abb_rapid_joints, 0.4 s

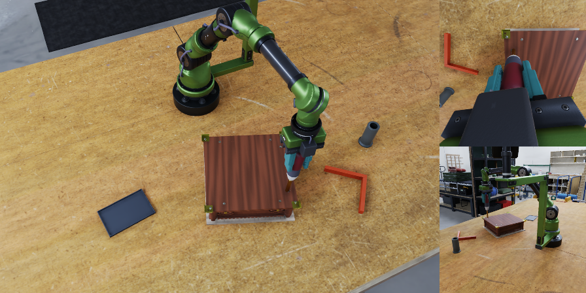R joints -15 33 -10 64 -26 94 -10, 516 76 239, 10 -4 -99, -19 -98 2, 33. Camera 943 -341 1097, -53 24 -81, 41 91 1
MoveAbsJ [-15.4,32.7,-9.6,64.0,-25.7,93.6,-10.1], vmax, fine, tool0;
g_MoveTo 33.3;

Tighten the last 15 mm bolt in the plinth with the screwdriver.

MoveAbsJ [-15.2,32.6,-9.3,65.0,-24.4,92.0,-9.5], vmax, fine, tool0;
g_MoveTo 24.5;
